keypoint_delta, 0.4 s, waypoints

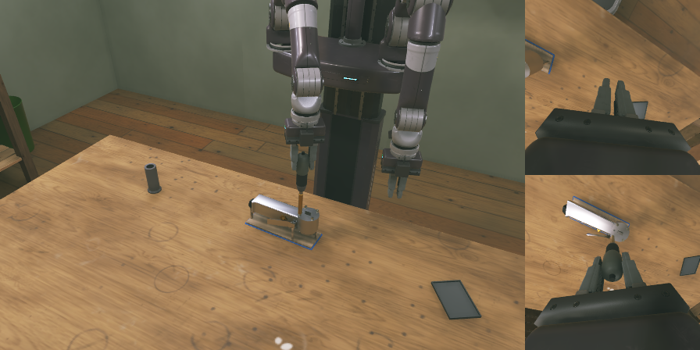R 98 594 923, -1 100 0, 100 1 5, 35. L 354 689 922, 0 100 0, 99 0 -17, 13. Base. Camera 861, -1 56 83, 100 1 0

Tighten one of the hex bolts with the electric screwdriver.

R500503502535500500466500497 L500500500 B500500500
